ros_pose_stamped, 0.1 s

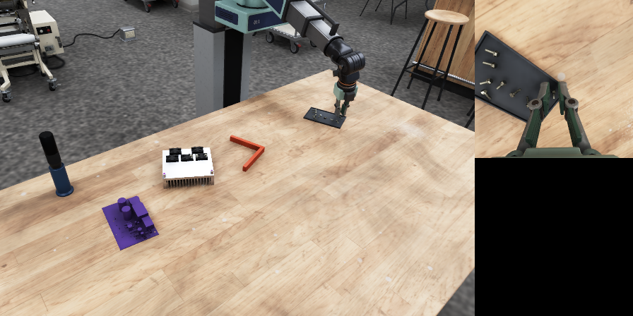R 672 -70 29, -11 22 -97, 45 88 15, 13. Base. Camera 1339 -1187 723, -59 52 -61, 64 77 4
pose: {position: {x: 0.6718, y: -0.0699, z: 0.0291}, orientation: {x: -0.226, y: -0.966, z: -0.096, w: 0.078}}
gripper: {position: 0.0134}
base: {forward: 0.0000, left: 0.0000, turn_left: 0.000}

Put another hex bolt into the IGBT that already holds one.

pose: {position: {x: 0.6718, y: -0.0699, z: 0.0211}, orientation: {x: -0.226, y: -0.966, z: -0.096, w: 0.078}}
